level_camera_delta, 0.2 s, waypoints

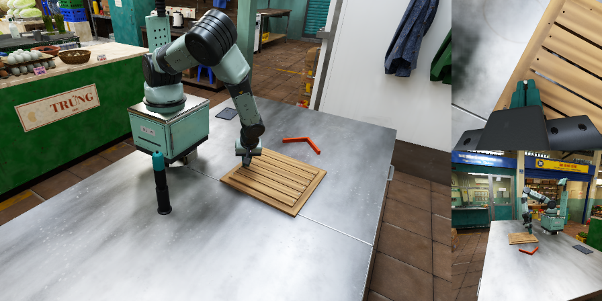R 95 604 881, -1 93 36, 100 0 3, 6. Camera 649, 1 53 85, 100 -2 0

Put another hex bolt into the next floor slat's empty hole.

R500503500499499499494
